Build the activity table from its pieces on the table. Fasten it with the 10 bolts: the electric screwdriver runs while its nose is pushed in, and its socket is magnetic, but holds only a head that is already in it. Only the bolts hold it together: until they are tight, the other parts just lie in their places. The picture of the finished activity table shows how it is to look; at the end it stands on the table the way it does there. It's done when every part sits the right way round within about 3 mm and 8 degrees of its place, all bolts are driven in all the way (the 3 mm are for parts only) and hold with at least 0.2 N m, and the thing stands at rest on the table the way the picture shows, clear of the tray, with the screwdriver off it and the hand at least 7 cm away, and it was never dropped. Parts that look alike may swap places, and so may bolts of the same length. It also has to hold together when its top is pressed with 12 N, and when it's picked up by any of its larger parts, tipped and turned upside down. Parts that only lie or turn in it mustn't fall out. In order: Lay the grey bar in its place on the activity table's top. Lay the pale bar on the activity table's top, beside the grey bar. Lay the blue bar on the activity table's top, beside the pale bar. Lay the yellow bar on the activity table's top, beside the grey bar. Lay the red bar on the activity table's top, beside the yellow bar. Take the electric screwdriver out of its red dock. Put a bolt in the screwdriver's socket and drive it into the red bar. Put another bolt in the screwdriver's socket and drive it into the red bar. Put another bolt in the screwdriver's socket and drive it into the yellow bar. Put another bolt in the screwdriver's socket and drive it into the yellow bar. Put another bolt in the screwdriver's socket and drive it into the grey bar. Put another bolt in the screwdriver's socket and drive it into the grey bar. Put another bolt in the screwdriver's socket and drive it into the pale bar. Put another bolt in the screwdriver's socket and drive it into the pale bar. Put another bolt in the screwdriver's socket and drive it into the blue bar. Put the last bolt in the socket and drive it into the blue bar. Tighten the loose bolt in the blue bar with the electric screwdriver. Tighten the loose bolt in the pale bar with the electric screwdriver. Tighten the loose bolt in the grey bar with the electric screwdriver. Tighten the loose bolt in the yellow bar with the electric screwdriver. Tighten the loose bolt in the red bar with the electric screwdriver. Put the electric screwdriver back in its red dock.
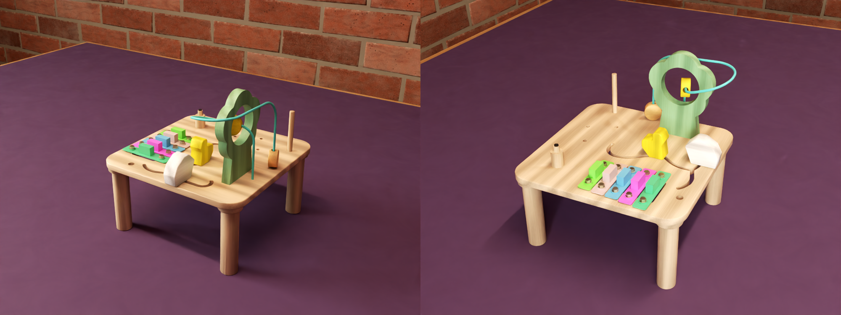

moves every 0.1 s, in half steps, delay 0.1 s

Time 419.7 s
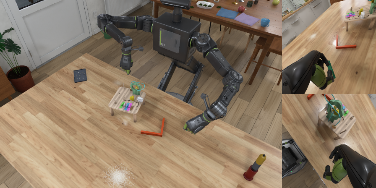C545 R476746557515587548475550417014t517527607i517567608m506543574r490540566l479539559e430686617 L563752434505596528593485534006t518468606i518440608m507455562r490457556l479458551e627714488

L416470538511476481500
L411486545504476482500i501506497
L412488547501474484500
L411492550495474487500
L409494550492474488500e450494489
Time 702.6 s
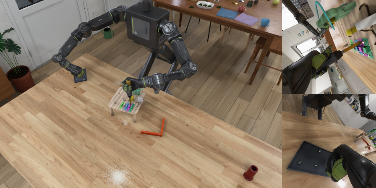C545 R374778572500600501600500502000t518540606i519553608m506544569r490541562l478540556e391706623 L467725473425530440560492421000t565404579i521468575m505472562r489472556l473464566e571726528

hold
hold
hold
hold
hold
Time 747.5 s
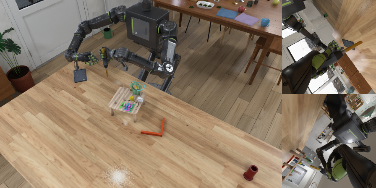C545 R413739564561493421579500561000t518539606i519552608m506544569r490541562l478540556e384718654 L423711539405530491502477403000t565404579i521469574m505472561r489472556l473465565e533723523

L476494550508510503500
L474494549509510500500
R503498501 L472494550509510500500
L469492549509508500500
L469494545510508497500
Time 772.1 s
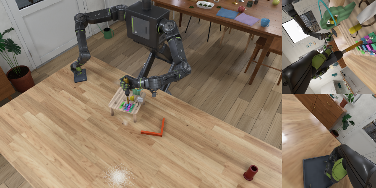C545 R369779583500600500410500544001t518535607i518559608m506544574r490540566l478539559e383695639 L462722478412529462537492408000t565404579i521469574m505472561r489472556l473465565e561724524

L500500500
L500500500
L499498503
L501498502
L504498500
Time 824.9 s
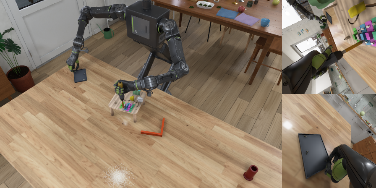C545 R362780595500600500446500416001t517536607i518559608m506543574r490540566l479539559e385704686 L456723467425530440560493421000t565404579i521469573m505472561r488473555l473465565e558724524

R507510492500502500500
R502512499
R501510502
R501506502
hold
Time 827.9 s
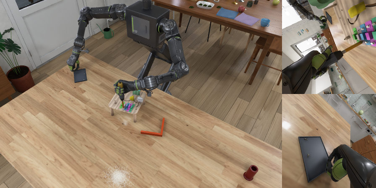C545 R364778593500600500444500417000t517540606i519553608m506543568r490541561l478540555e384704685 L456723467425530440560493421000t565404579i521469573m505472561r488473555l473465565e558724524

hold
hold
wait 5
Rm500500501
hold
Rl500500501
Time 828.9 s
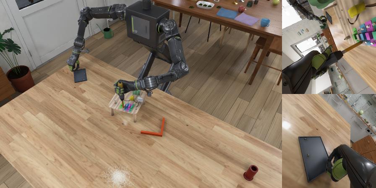C545 R364778593500600500444500417000t517540606i519553608m506543569r490541561l478540555e384704685 L456723467425530440560493421000t565404579i521469573m505472561r488473555l473465565e558724524

hold
hold
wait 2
Rt500501500
hold
hold
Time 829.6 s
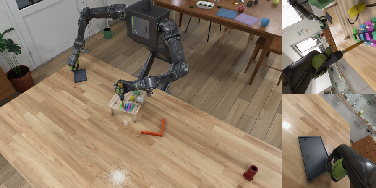C545 R364778593500600500444500417000t517540606i519553608m506543569r490541561l478540556e384704685 L456723467425530440560493421000t565404579i521469573m505472561r488473555l473465565e558724524

hold
hold
hold
hold
hold
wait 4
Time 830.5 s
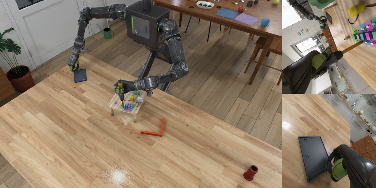C545 R364778593500600500444500417000t517540606i519553608m506543569r490541561l478540556e384704685 L456723467425530440560493421000t565404579i521469573m505472561r488473555l473465565e558724524

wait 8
R501494502501504497500 L504502503
R501488502500510491500 L505500504
R498480501499516485500 L496500505498500492500
R497474499499522480500 L477504503500500478500
R498474496497526477500 L463508503501500466500
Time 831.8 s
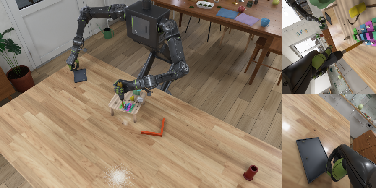C545 R363776593508600500437505423000t517540606i519553608m506543569r490541561l478540556e384703685 L455723467427532440560490421000t565404579i521469573m505472561r488473555l473465565e558723524

R500476496498526474500 L460512500501500462500
R504478495501526475500 L462514501501500462500
R512480494501528475500 L465516502501500462500
R517484494501528475500 L476508501499500471500
R520486494501528475500 L489492501499500485500
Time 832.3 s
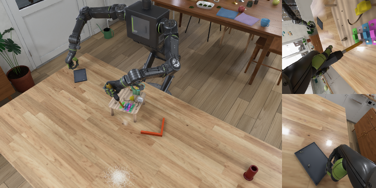C545 R366770591530595494422521441000t517540606i519553608m506543569r490541561l478540556e384702683 L445729467441555441553471420000t565404579i521469573m505472561r488473555l473465565e542712519

R519484493501528475500 L500470504500502496500
R517482489502528474500 L504450512501508502500
R517482489502526474500 L497434529503514505500
R517484489502526474500 L484428548505520506500e491474496
R517486489503526474500e495498482 L476436568505522506500
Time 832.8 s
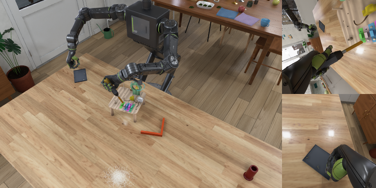C545 R371766588550585485417542463000t517540606i519553608m506543569r490541561l478540556e383702680 L443718471438556445547471417000t565404579i521469573m505472561r489473555l473465565e539707518

R518488491504526473500 L476458584505522506500
R517486489505526475500 L471470593505524509500
R521492489505526475500 L468488595505522506500
R521488489504528473500 L464486597506520508500
R521486492506526472500 L466488600505520509500
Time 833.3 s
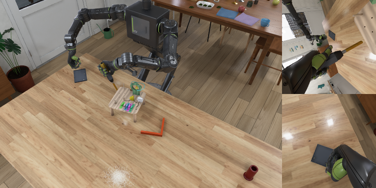C545 R376763585564572473423562485000t517540606i519553608m506543569r490541561l478540556e382702676 L434710495425553462531477408000t565404579i521469573m505472561r489473555l473465565e537706518

R519486493507526474500 L469490601505522509500
R517484494507526474500 L467494598506522508500
R518486495507524474500 L467494593507520510500
R518486491509524473500 L465492594505520511500
R520488490509524473500 L468490595505520511500e470516511
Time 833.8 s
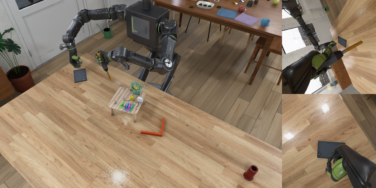C545 R380759582572557461440580507000t517540606i519553608m506543569r490541561l478540556e382703674 L424708522414547479514484402000t565404579i521469573m505472561r489473555l473465565e531713521

R521486492509524473500 L468488600505520511500
R521486494511524472500 L469490599506520512500
R523486493510522470500 L469496597506520512500
R521488492510522470500 L470498591506518512500
R518488491512522471500 L473496588506518512500
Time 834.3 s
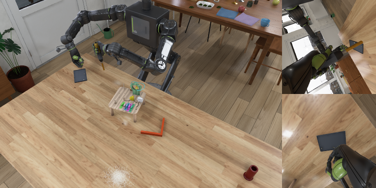C545 R386756579575541449467591525000t517540606i519553608m506543569r490541561l478540556e381704671 L414707548407538498498489401000t565404579i521469573m505472561r489473555l473465565e522718525

R520488490512520471500 L480500575506516512500e472520521
R522488491512520471500 L491510549505512509500
R523486493512520471500 L498512523503508505500
R523486493512518471500
R522488491514518470500
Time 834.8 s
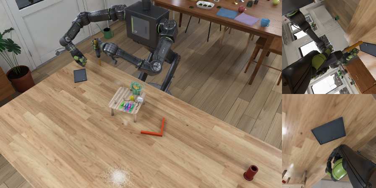C545 R390752576573528438499592539000t517540606i519553608m506543569r490541561l478540556e381706668 L409708563405530510488493401000t565404579i521469573m505472561r489473555l473465565e516724530

R522490491514518470500e499502485
R522488491514516470500 L504498500500500500500
R522486491514514470500
R523486493515514468500
R525486492515514468500
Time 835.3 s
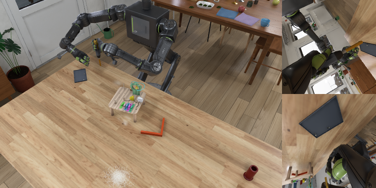C545 R396749573569517430530582549000t517540606i519553608m506543569r490541561l478540556e382707665 L409709563405529510487493401000t565404579i521469573m505472561r489473555l473465565e516725530

R525488492517512467500 L503496501
R523488493518510469500
R523486493516510469500
R523484493515510468500
R523484493517508467500
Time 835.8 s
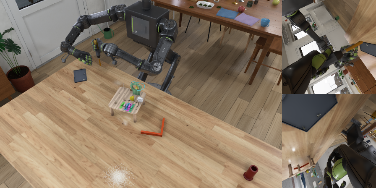C545 R401746571565508424558560556000t517540606i519553608m506543569r490541561l478540556e382710663 L409709563405529510488493401000t565404579i521469573m505472561r489473555l473465565e516724530

R523484493517506467500
R524486490517506467500
R524488490516504465500
R524488490514502466500
R525488492515502468500
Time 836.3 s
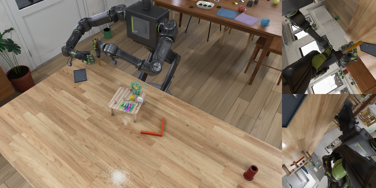C545 R407742568562499422575529559000t517540606i519553608m506543569r490541561l478540556e383714659 L409709563405529510488493401000t565404579i521469573m505472561r489473555l473465565e516724530

R525486492515502468500
R525484492515500468500
R526486485510498475500
R528488477504498487500e503504476
R525492478
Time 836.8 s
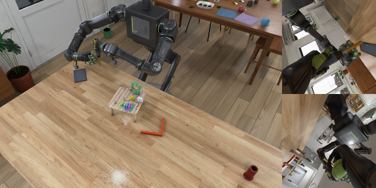C545 R413739564561493421579501561000t517540606i519553608m506543569r490541561l478540556e385719655 L409709563405529510488493401000t565404579i521469573m505472561r489473555l473465565e516724530

hold
hold
R503498501
hold
hold
hold
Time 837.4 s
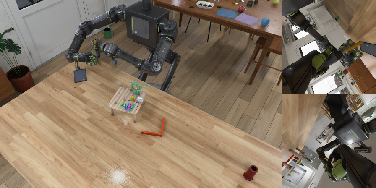C545 R415739562561492421579500561000t517540606i519553608m506543569r490541561l478540556e385719653 L409709563405529510488493401000t565404579i521469573m505472561r489473555l473465565e516725530

R503498501
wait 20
R504500500503502501500 L504496500500498500500
R509506500506504504500 L504496498499492498500
R513514500510508506500 L504496495499486498500
R519522497514510511500 L504496494500480500500
R522526495517512512500 L504496494500476500500
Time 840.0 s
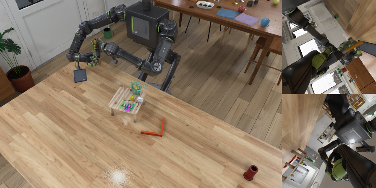C545 R416741562559497419581499559000t517540606i519553608m506543569r490541561l478540556e385718655 L409708562405530504493492401000t565404579i521469573m505472561r489473555l473465565e517724530

R524520494514512511500 L504496494500480500500
R524512494511508508500 L504496495500486500500
R524502494507504505500
R524496494
R514496497
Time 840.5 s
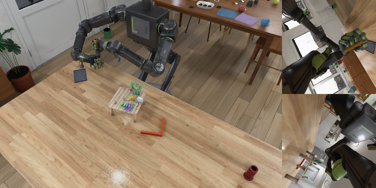C545 R421746560551511415586500552000t517540606i519553608m506543569r490541561l478540556e384717658 L409708560405529490508493401000t565404579i521469573m505472561r489473555l473465565e520725528

R506496499
hold
hold
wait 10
R504496500
R507490501500504500500
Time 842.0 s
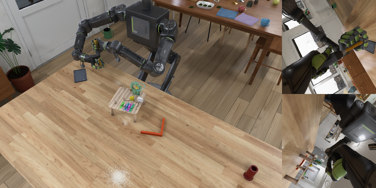C545 R423746560551512415586500552000t517540606i519553608m506543569r490541561l478540556e384717658 L409708560405529490508493401000t565404579i521469573m505472561r489473555l473465565e520725528

R507488501
R505490502
R503492501
R502492499
hold
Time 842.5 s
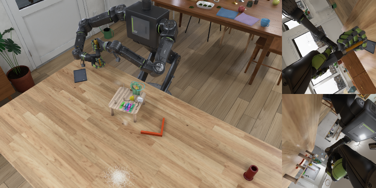C545 R423744560550512414587500550000t517540606i519553608m506543569r490541561l478540556e384716659 L409708560405529490508493401000t565404579i521469573m505472561r489473555l473465565e520725528

R503494501
hold
hold
hold
hold
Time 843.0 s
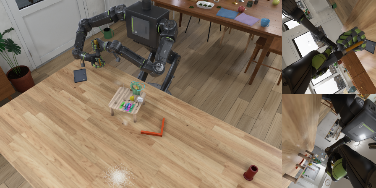C545 R423743560550512414587500550000t517540606i519553608m506543569r490541561l478540556e384716659 L409708560405529490508493401000t565404579i521469573m505472561r489473555l473465565e520724528

hold
hold
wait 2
R501496502500498500500
R501496502500492500500
R501496502500490500500
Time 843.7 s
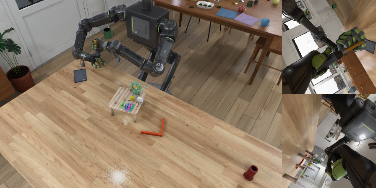C545 R423743560550512414586500551000t517540606i519553608m506543569r490541561l478540556e384716659 L409708560405529490508492401000t565404579i521469573m505472561r489473555l473465565e520724528

R503496501500500500500
R504496500500512500500
R503498501500516500500
R501498502500512500500
R503498501500500500500
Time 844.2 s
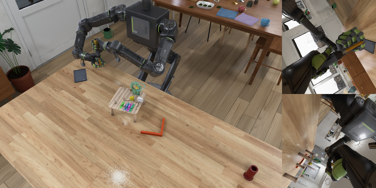C545 R423743560548511413588499548000t517540607i519553608m506543569r490541561l478540556e384716661 L409708560405529490508492401000t565404579i521469573m505472561r489473555l473465565e520724528

R503498501500492500500
R502498499500490500500
hold
R504498500
hold
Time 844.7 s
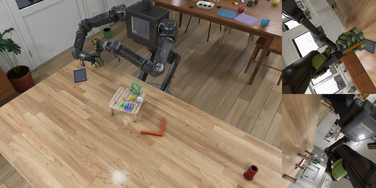C545 R423743560551511415586499551000t517540606i519553608m506543569r490541561l478540556e384716659 L409708560405529490508493401000t565404579i521469573m505472561r489473555l473465565e520725528

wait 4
R503498501
hold
hold
hold
Rt500502499
hold
hold
Rt500501499
hold
hold
hold
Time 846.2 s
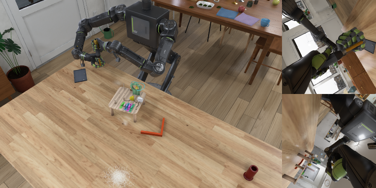C545 R423743560551511415586499551000t517540606i519553608m506543569r490541561l478540556e384716659 L409708560405529490508492401000t565404579i521469573m505472561r489473555l473465565e520725528

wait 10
Rt500501500i500499500
Rt500499500i500501500
Rt500496500i500503500
Rt500494501i499506500
Rt500496500i499506500m500500502r500500502l500500501
Rt500498500l500500502
Ri500501500m500500502r500500502
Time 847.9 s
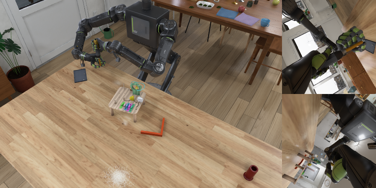C545 R423743560551511415586499551001t517535607i518559608m506543570r490541562l478540557e384716659 L409708560405529490508492401000t565404579i521469573m505472561r489473555l473465565e520725528

R503498501m500500502r500500502
R502500504m500500502r500500502l501500501
R499502507m500500502
R496504513r500499501l500499501
R494504519r500499501l500499501 L506496499
R490506525 L517496485498498501500
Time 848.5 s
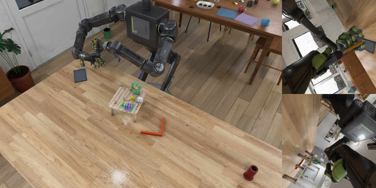C545 R422744561551511415586499551002t517535606i518560608m506543573r490541565l479540559e384716660 L409708560405529490508493401000t565404579i521469573m505472561r489473555l473465565e520725528

R487508527499498503500i500499499 L530498467496496502500
R488508517499494507500i500499500 L545504443496494502500
R489506505497490513500i500499500 L555508427495492503500
R487506500496486518500 L560508420494490505500
R483508502496480522500 L558504425494492505500
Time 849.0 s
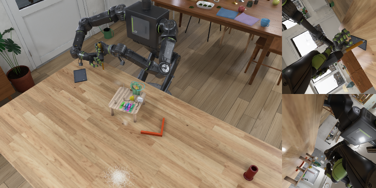C545 R419746566553513416584504554001t517535606i518559608m506543574r490540566l478539559e384715662 L418709548405527485513489401000t565404579i521469573m505472561r489473555l473465565e531726526

R481510503496478527500 L557502426493492504500e563500492
R479512504494478528500 L555504427493490504500
R479512504494478528500 L557506426493490504500
R481512503494476528500 L558504425493490504500
R480510501494476528500 L560504424493490504500
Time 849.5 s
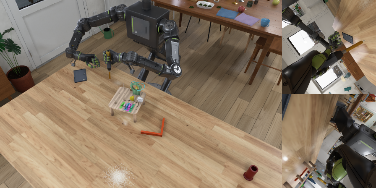C545 R413750567565522427568525568001t517535606i518559608m506543574r490540566l478539559e383712655 L433711528405521475522484404000t565404579i521469573m505472561r489473555l473465565e548728525

R482510500494476528500 L560504424493490504500
R483510502494476528500e502478468 L558502425492490502500e547494505
R483510502496476527500 L558502424492490502500
R481510503496476527500 L558504424493492504500
R482512505496476527500 L557506422493492504500
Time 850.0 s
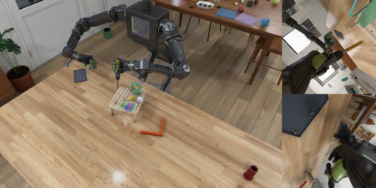C545 R408754568573536441542543579001t517535606i518559608m506543574r490540566l478539559e383708646 L449712507407515466531478407000t565404579i521469573m505472561r489473555l473465565e562728527

R484510504494476528500 L553506424492490502500e527494504
R484510504496474527500 L549512433492490502500
R482510505495474525500 L529520460494492501500
R479512504496476527500 L513526486496494500500
R479512504496476527500 L503516501
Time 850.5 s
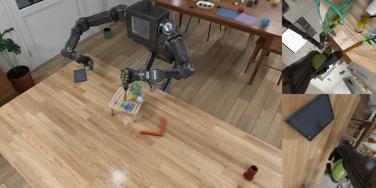C545 R404758569574552457511554584001t517535606i518559608m506543574r490540566l478539559e384704641 L462716488410509458538473411000t565404579i521469573m505472561r489473555l473465565e568728529

R482514505498474526500 L502504504
R484512504498474526500
R484510504496476527500
R482510505496476527500
R482510505498474526500
